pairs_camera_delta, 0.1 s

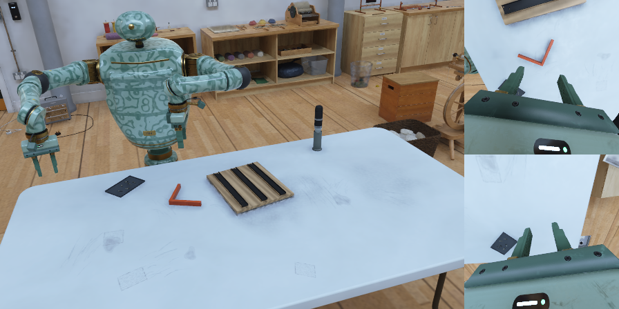R -647 58 1392, 4 89 45, -90 22 -36, 41. L -187 -52 1487, 5 89 45, -1 45 -89, 68. Base. Camera 893, -5 -89 -46

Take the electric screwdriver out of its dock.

R: position x=+0 y=+0 z=+0 | L: position x=+28 y=-8 z=+6 rotation rx=+0.9 ry=+3.0 rz=+1.7 | base forward=+0 left=+0 turn_left=+0.0
